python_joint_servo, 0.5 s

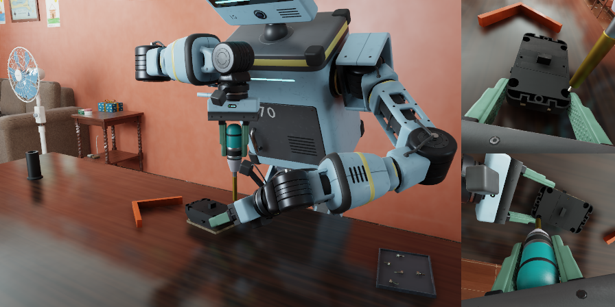R joints 126 0 -87 84 -84 93 59, 462 80 182, -2 0 -100, 43 -90 -1, 35. L joints 84 43 -72 91 -58 55 -77, 493 83 32, -14 -85 -50, -99 16 0, 75. Torso joints 362. Base. Camera 1237 604 414, -80 -55 -25, -57 82 -1
right.servo_j([2.203, -0.002, -1.521, 1.457, -1.458, 1.630, 1.021])
right.gripper.move(0.035)
left.servo_j([1.474, 0.749, -1.257, 1.589, -1.005, 0.967, -1.344])
left.gripper.move(0.075)
torso.move(0.362)
base.move(0.000, 0.000, 0.000)

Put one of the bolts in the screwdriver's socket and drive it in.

right.servo_j([2.188, 0.000, -1.533, 1.464, -1.472, 1.616, 1.024])
right.gripper.move(0.000)
left.gripper.move(0.065)
